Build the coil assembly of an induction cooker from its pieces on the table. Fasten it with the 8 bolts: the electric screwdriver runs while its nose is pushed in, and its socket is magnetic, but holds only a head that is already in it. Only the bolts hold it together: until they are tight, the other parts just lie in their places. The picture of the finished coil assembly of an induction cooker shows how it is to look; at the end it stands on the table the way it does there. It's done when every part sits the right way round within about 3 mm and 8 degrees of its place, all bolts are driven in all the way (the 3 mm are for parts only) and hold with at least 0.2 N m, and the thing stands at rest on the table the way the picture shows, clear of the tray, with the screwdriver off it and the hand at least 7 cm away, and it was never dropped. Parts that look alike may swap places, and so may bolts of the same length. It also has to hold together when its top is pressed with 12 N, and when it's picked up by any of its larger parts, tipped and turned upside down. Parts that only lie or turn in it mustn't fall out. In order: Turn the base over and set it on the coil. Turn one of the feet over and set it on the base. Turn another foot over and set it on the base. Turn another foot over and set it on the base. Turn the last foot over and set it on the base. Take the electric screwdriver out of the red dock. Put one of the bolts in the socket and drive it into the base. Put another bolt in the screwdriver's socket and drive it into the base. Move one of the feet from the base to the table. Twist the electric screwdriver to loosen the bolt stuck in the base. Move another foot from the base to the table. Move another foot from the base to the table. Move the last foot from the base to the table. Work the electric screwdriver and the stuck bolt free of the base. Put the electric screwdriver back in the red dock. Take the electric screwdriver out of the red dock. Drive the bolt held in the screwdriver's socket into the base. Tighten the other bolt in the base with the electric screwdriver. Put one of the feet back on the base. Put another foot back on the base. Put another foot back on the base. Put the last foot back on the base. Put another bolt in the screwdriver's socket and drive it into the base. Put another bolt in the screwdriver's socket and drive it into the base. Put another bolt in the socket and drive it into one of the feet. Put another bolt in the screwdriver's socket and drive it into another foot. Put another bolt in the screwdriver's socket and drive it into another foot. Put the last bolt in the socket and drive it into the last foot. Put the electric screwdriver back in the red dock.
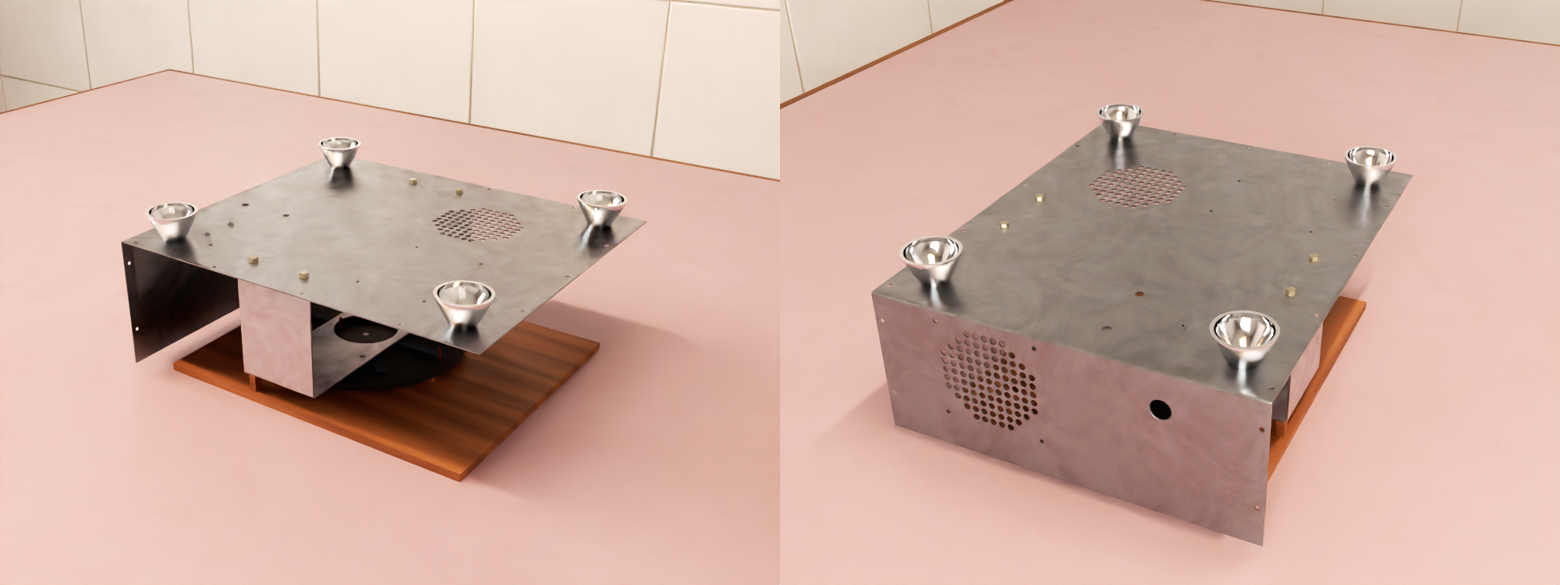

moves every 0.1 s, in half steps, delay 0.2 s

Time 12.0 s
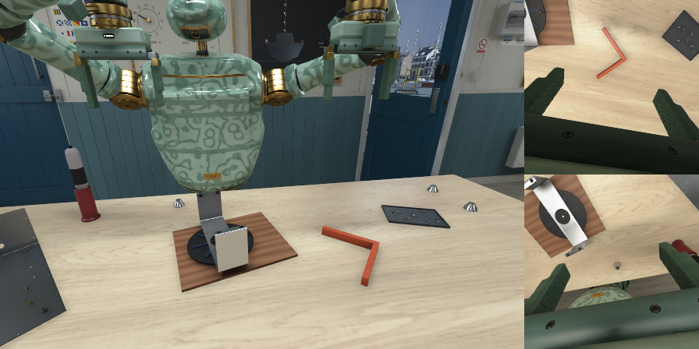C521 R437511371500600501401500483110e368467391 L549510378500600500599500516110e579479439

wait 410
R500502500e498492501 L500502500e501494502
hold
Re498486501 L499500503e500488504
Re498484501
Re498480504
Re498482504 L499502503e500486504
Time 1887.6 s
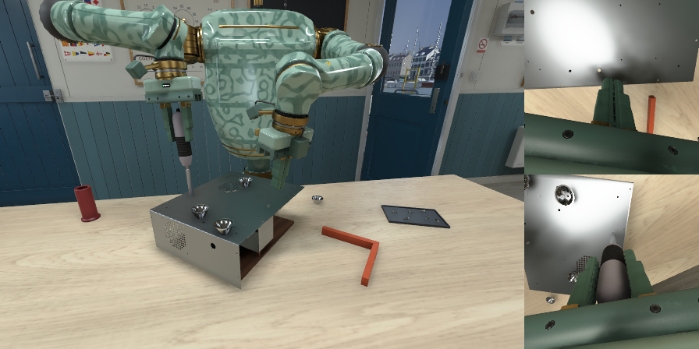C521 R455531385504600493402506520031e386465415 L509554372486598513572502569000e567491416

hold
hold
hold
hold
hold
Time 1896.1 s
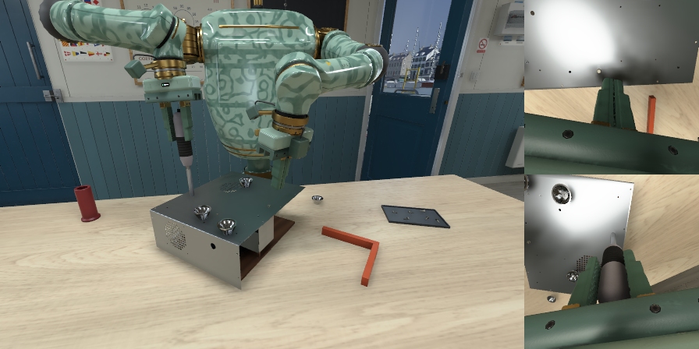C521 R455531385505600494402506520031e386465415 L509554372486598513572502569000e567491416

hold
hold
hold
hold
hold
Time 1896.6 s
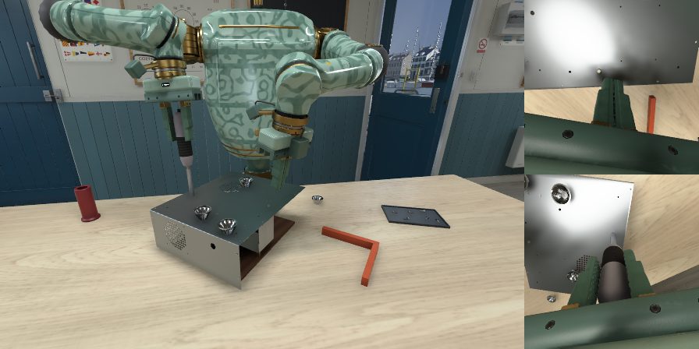C521 R455531385506600493402507520030e386465415 L509554372486598513572502569000e567491416

hold
hold
hold
hold
hold
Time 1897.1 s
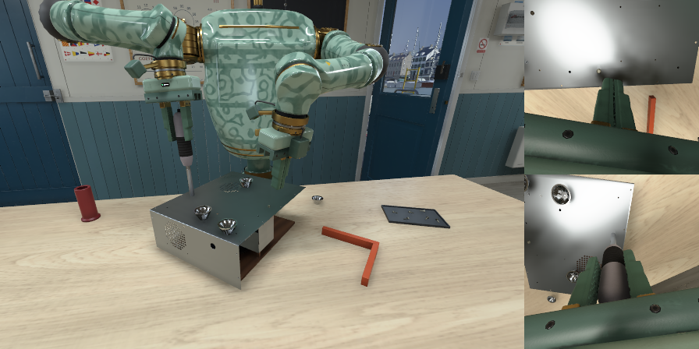C521 R455531385505600493402506520031e386465415 L509554372486598513572502569000e567491416

hold
hold
hold
hold
hold
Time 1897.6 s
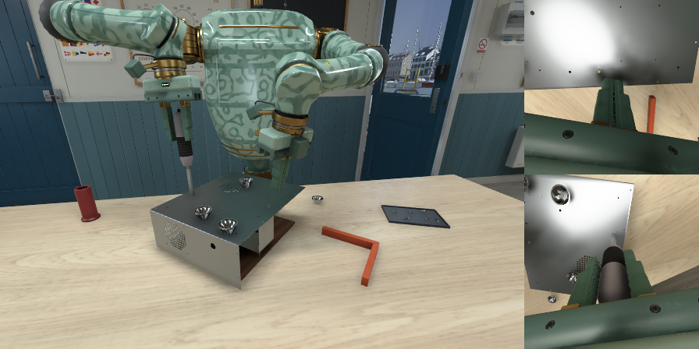C521 R455531385505600493402506520031e386465415 L509554372486598513572502569000e567491416

hold
hold
hold
R500510504
R500508504
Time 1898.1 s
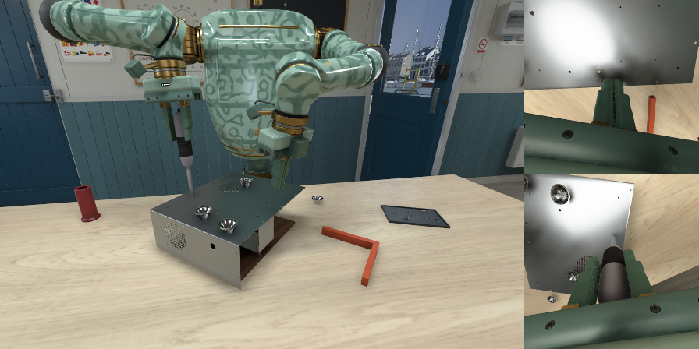C521 R455531385505600493402506520031e386465415 L509555372486598513572502569000e567491416

R500510504
R502508503
R500508504
hold
hold
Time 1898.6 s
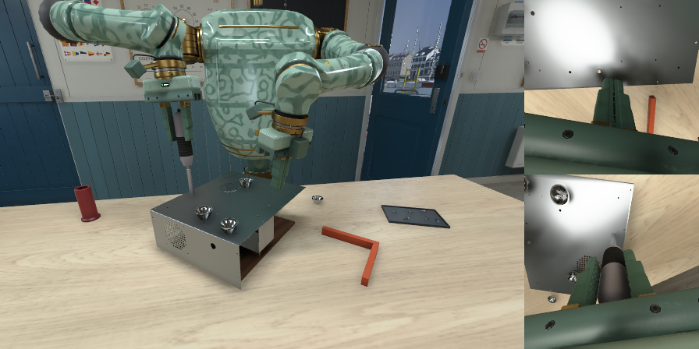C521 R455531385505600493402507520031e386465415 L509555372486598513572502569000e567491416

hold
hold
hold
hold
hold
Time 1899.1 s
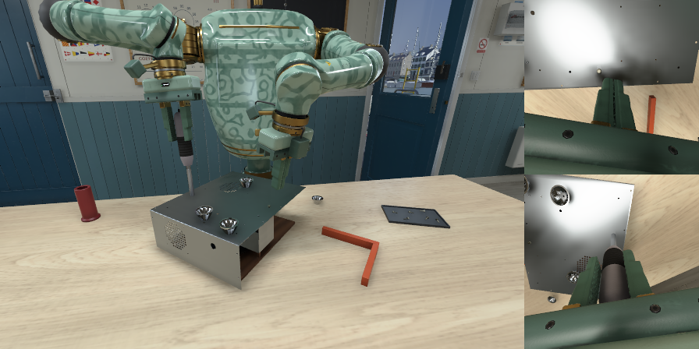C521 R455531385506600492402507520029e386465415 L509554372486598513572502569000e567491416

hold
hold
hold
hold
R500510507
